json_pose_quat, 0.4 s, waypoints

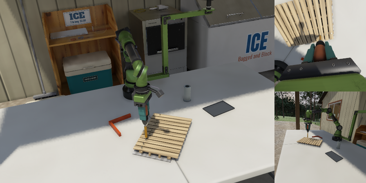R 496 -86 931, 1 1 -100, 79 -62 0, 33. Camera 1477 -346 1622, -85 20 -49, 27 96 -8
{"arm": {"position": [0.496, -0.086, 0.931], "rotation": [0.004, -0.899, -0.437, -0.006], "gripper": 0.033}}

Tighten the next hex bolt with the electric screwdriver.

{"arm": {"position": [0.502, -0.090, 0.924], "rotation": [0.003, -0.899, -0.437, -0.007], "gripper": 0.000}}
